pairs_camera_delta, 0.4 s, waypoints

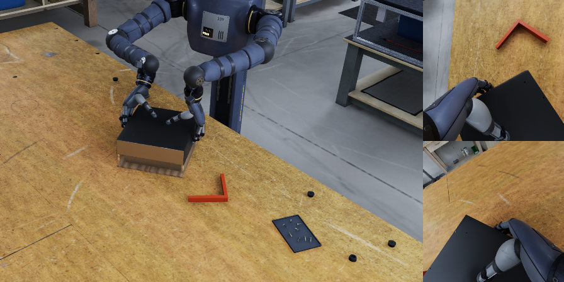R -263 -73 1963, 35 91 -22, -92 38 12, 96, tips 15 -13 123, 21 103 125, 5 106 125, -13 107 121, -28 104 102. L -106 -34 1917, -65 58 49, -76 -57 -33, 96, tips 15 12 123, 21 -102 125, 4 -106 125, -13 -107 121, -28 -104 102. Base. Camera 1152, 6 -83 -55

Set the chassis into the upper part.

R: position x=-4 y=-4 z=-1 rotation rx=-0.5 ry=-0.7 rz=-1.3 grip=-14 thumb thumb_x=+0 thumb_y=+0 thumb_z=+0 index index_x=+0 index_y=-12 index_z=+3 middle middle_x=+1 middle_y=-7 middle_z=+1 ring ring_x=+0 ring_y=+0 ring_z=+1 | L: position x=+11 y=-3 z=-2 rotation rx=+0.3 ry=-0.4 rz=+0.6 grip=-1 thumb thumb_x=+0 thumb_y=+0 thumb_z=+1 index index_x=-2 index_y=+12 index_z=+2 middle middle_x=+0 middle_y=+1 middle_z=+0 ring ring_x=+0 ring_y=+0 ring_z=+0 little little_x=+0 little_y=+0 little_z=+0 | base forward=+0 left=+0 turn_left=+0.0
